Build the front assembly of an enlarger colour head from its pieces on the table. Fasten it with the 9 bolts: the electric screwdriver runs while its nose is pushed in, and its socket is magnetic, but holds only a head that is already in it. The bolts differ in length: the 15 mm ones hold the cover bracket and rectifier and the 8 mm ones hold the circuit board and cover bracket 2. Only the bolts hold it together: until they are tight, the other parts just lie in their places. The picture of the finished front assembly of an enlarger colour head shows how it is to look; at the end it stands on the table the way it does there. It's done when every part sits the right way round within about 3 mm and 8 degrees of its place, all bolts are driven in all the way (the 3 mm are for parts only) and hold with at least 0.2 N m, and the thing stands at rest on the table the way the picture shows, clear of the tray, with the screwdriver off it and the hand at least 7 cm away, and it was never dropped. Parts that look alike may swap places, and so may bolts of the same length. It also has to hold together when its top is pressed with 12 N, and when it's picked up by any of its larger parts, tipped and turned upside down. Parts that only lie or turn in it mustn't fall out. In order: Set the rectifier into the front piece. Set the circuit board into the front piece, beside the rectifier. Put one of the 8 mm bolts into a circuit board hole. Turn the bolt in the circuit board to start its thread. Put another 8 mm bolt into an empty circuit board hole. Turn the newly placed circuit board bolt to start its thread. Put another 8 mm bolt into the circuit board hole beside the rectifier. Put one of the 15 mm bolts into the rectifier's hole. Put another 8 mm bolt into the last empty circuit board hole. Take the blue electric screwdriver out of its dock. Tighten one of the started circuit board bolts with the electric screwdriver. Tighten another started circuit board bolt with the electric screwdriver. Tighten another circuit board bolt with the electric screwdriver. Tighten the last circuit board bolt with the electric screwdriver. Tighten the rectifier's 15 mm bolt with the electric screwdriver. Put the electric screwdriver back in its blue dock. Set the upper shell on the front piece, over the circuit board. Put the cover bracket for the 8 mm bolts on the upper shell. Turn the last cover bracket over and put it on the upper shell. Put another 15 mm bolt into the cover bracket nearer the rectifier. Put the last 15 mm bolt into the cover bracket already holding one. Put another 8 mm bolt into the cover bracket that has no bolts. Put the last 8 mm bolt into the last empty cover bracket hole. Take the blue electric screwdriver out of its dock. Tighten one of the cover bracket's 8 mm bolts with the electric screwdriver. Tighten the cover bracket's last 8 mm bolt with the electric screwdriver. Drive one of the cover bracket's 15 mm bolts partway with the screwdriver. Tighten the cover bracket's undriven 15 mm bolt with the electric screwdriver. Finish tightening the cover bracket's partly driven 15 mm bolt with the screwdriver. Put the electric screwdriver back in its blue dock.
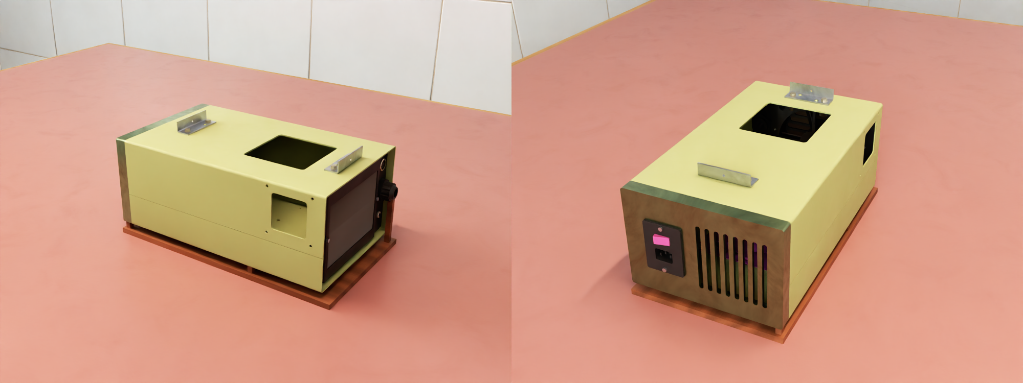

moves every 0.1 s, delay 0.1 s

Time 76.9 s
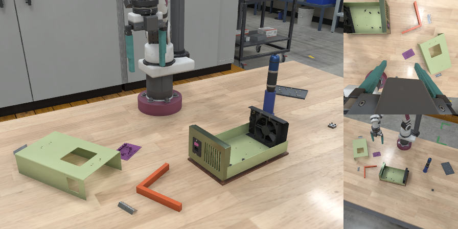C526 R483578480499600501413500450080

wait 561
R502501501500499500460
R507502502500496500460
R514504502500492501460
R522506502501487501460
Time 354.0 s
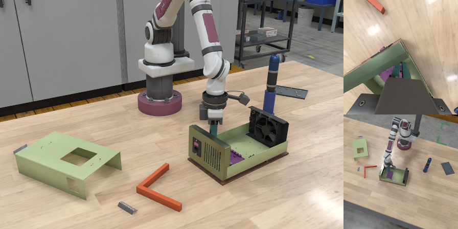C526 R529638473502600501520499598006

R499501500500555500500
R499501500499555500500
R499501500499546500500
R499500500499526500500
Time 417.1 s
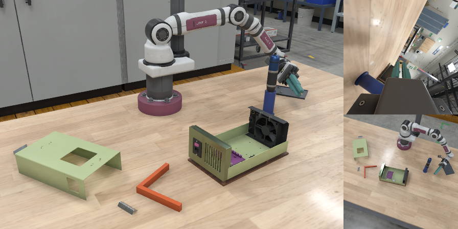C526 R615623545509524403538409481006

R498496478503513486500
R498496478503513486500
R499496478503513486500
R499496478503512485500
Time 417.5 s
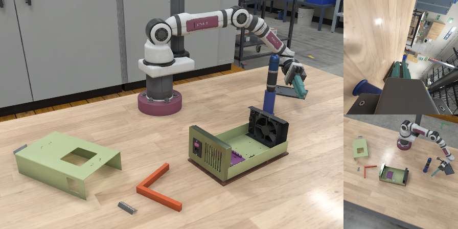C526 R614621535496528404514405472006

R498496478503512485500
R498496478503513486500
R498496477503513486500
R497496477503513486500
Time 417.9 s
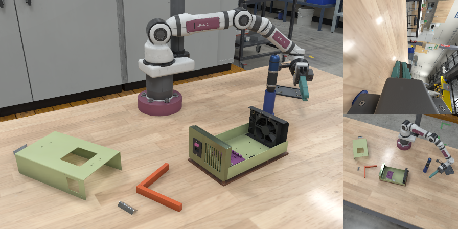C526 R614620526484534407489406467006

R497496476502512486500
R496497476502512486500
R495498475502512485500
R494497476503513485500
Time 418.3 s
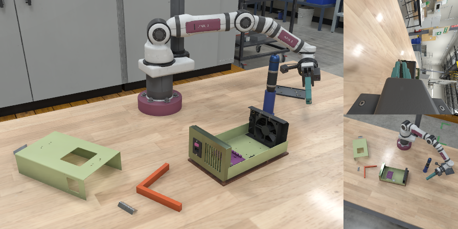C526 R612618516476541412465412469006

R493496475502513485500
R493496475502513486500
R492498475502513486500
R492497475502513486500
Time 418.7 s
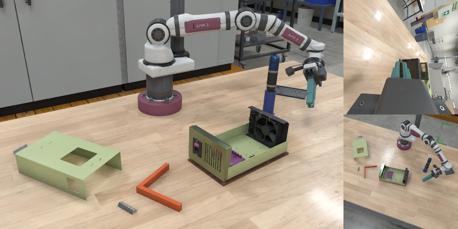C526 R609617506470550419442423475006

R491497474501513486500
R490497474501513486500
R490497474501514486500
R490498474501514486500
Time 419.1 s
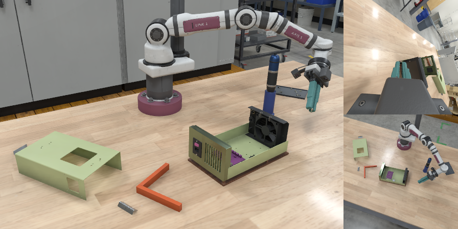C526 R605616495466558426424437486006

R491499473501514486500
R491499474500513487500
R491498475500514487500
R490498475500514487500
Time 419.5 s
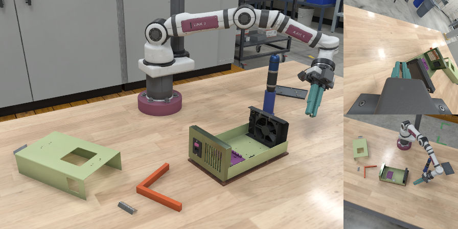C526 R601616485463565434412453502006

R488499475500514487500
R488500476500514487500
R487501476501515487500
R486501477501515488500
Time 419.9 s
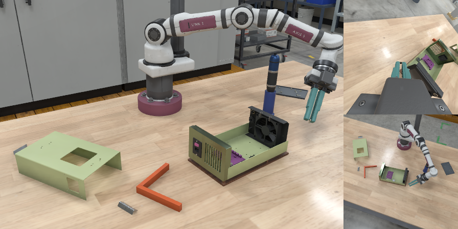C526 R596615475463573442407470521006

R484501478500515488500
R483501482500515489500
R482501485501516489500
R482501488502516489500
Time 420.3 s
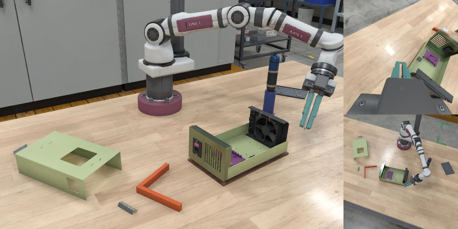C526 R589616467464579451410485541006

R482501491502517490500
R481501493502517491500
R480501495502517491500
R479502497502517491500
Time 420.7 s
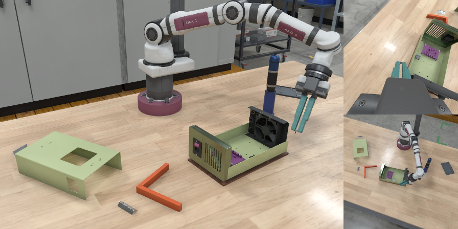C526 R581617463465585461421496561006

R480502499502517491500
R480502500502518491500
R480502501502518492500
R480503501503517492500
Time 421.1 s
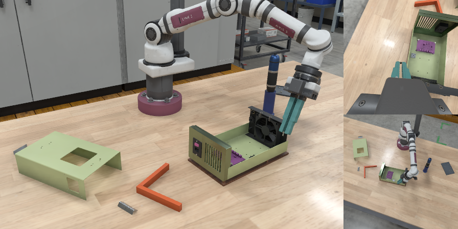C526 R573618463468591472439503579006

R480504501503517492500
R482504501502518492500
R483505501502518492500
R483506500502518492500
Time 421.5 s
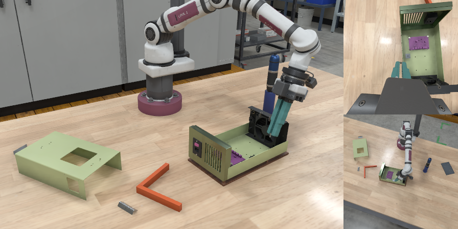C526 R565619463473595482461507592006

R483505500502517492500
R484505501502517492500
R485505501502518492500
R484506500502518492500
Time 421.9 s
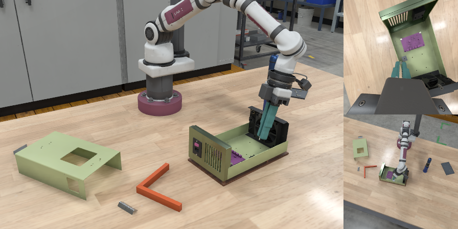C526 R559622463481598490485507599006

R484507500502517493500
R485511500502516493500
R488516500502514494500
R492521500501509496500
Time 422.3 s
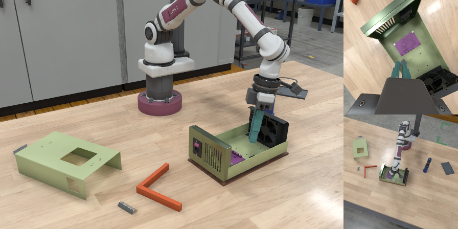C526 R553626463490599496510505599006

R496522500
R498515500
hold
hold
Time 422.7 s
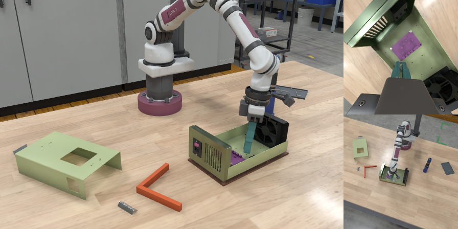C526 R551633464492600497515504599006

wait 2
R500500500500501500500
R500501500
R500507500
R501511500
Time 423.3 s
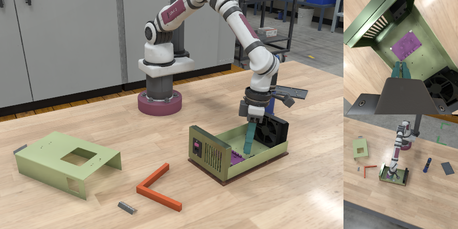C526 R551633464492600497516504599006

R501508500500499501500
R500503500
R500500500500500500500
hold
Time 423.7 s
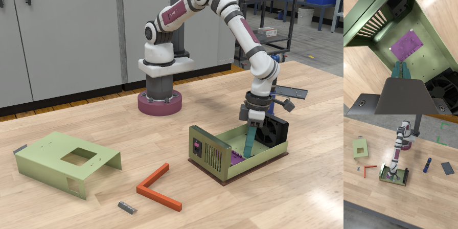C526 R551636464491600497515504599006

hold
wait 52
R500501500
R500502500501500501500
R500503500
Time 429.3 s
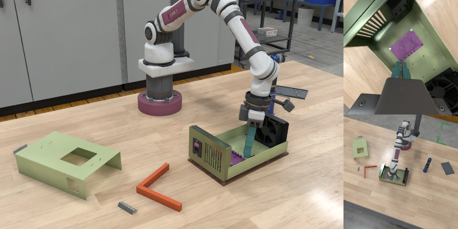C526 R552636464491600498516503599006

R500503500502500501500
hold
hold
hold
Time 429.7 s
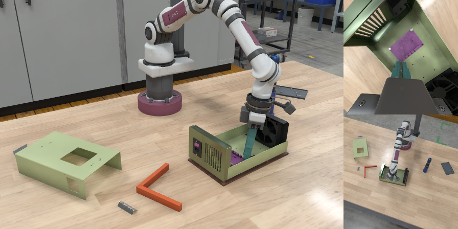C526 R552637464490600500516502599006

hold
hold
hold
hold
hold
R499500501
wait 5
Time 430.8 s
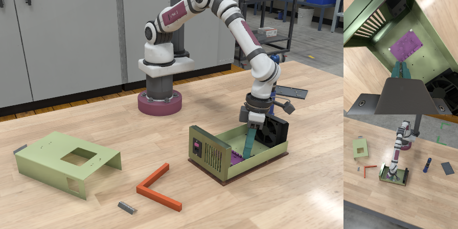C526 R551637464490600500516502599006

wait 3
R500500500499495499500
R500500500499491498500
R500501500499492498500
R500502500
R500502500
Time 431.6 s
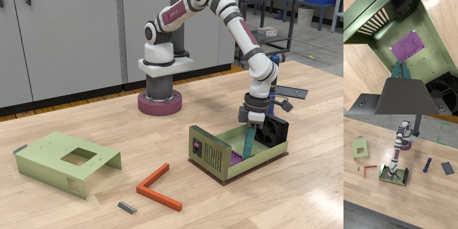C526 R551637464493600498507503600006

R500502500
R500502500
R500502500
R500503500
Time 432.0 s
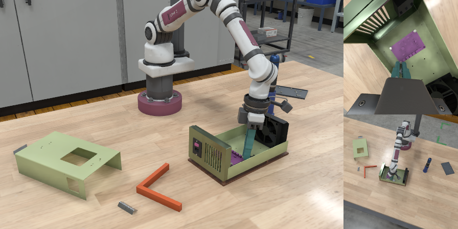C526 R551638464493600498507503600006

hold
R500502500
R500501500
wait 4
R500501500500500500514
R500501500500500500505
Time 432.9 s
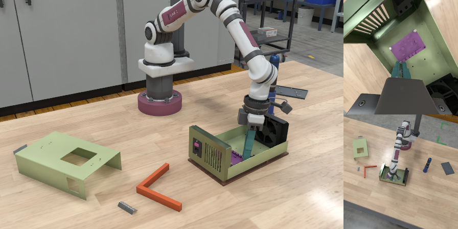C526 R551639464492600498507503600006

hold
hold
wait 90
R500499500
R500493500
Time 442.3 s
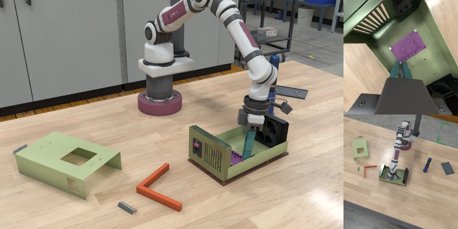C526 R551639464493600498507503600011

R500486500
R503477499500498500500
R508471498499495500500
R518473498498490499500
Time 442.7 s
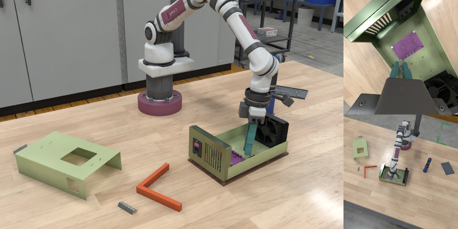C526 R553630463493600497504504600011

R528478498497486498500
R533484497496483498500
R535488496496482498500
R535491496496481498500
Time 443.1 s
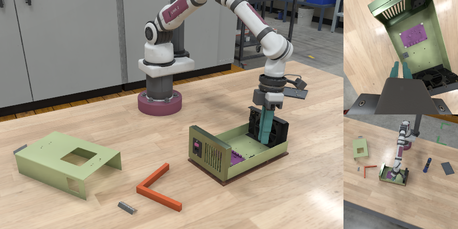C526 R565623462497599491482509598011

R534492497496481497500
R534493500496481497500
R535494503496481497500
R534496507497481498500
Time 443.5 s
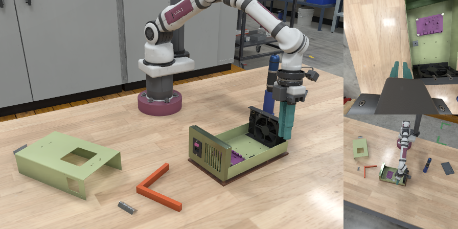C526 R579620462503599485456515589011

R533497511497481499500
R532498516498480499500
R530500520499480500500
R527502524499481500500
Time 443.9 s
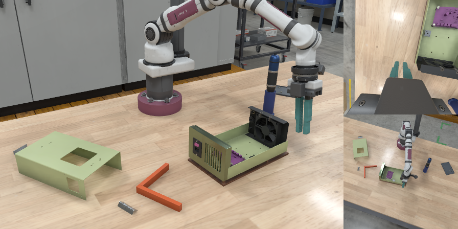C526 R592619468508598484434517573011

R524503527500481501500
R520503530500481501500
R518505531501481502500
R516506533501481503500
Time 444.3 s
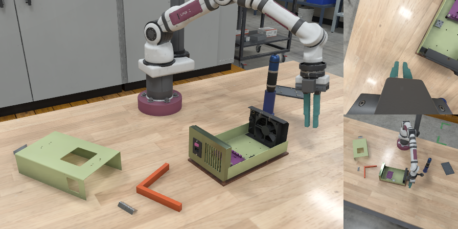C526 R601621479510599486416516552011

R514507534501480503500
R511507535501480503500
R509507535502481504500
R508506535502482504500
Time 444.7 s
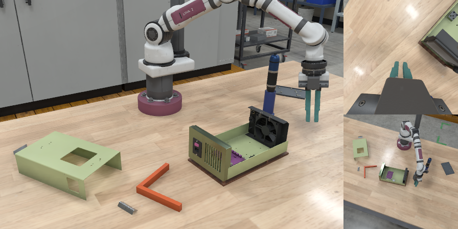C526 R606623493508599489404511527011

R509506536502481503500
R510505535501481503500
R510505535501481503500
R509504535501481503500
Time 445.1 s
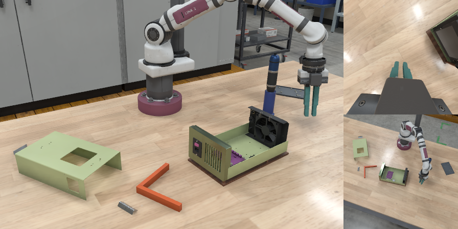C526 R609626508506600492400506501011

R509503536501480503500
R509502536501481503500
R508503536501481503500
R506503536502481503500
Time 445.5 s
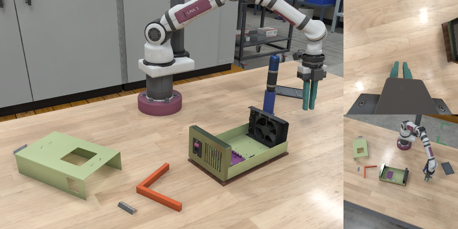C526 R613627522503600494404502473011

R505503535502481503500
R505503535501481502500
R505503535501481502500
R504502534501481502500
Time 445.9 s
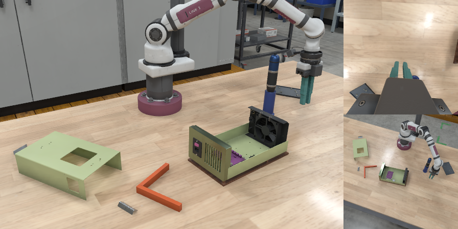C526 R615628537501600496414499448011

R503502534501480502500
R501502534501480502500
R501502535502481502500
R500502535502481502500
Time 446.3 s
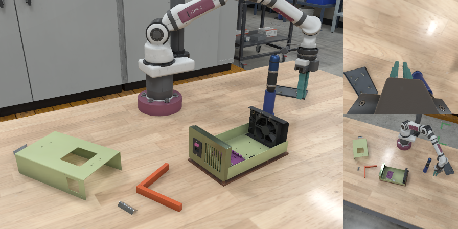C526 R616629551499600497432497427011

R500503535501481502500
R499503534501481501500
R500503534501480501500
R499502534501480501500
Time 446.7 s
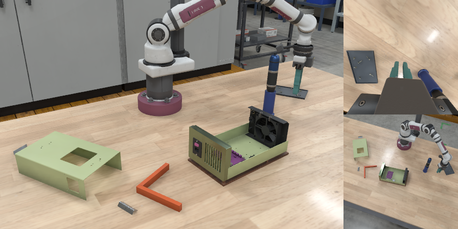C526 R616630565498600498455497411011

R499501535501481501500
R499501535502481501500
R499501534502481501500
R498502534501481500500
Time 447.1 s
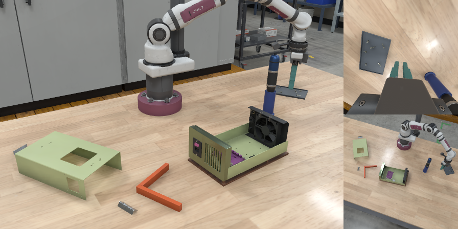C526 R616630579497600499481498402011

R498503534501481500500
R497504534501480500500
R496506532502481500500
R496512526501486500500
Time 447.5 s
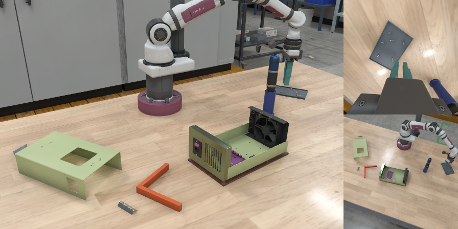C526 R615632593497600499509499400011

R498518518501491500500
R499520509501495500500
R500516503
R500509500
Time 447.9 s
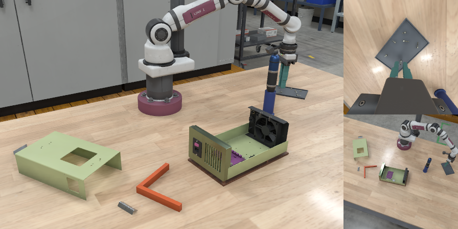C526 R614639598497600499518500402011

hold
R500500500
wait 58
R500501500
R500503500500501500500
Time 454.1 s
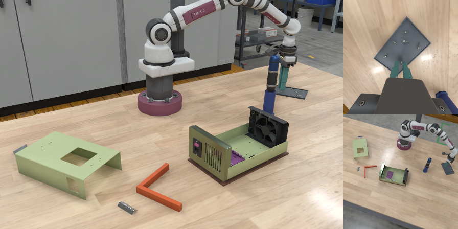C526 R614640598497600499517500402011

R500506500500502500500
R500509500500503500500
R500508499
R500506499500502500489
